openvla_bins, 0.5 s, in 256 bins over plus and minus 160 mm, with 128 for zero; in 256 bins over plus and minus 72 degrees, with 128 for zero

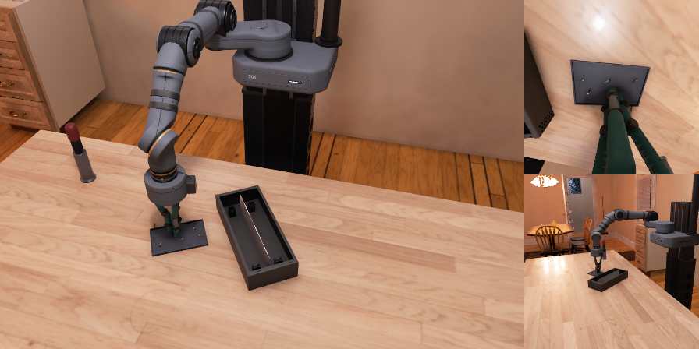R -235 152 1172, 0 77 64, -45 57 -69, 5. Base. Camera 886, -1 -77 -64

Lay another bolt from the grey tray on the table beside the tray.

122 116 124 128 164 158 0 128 128 128
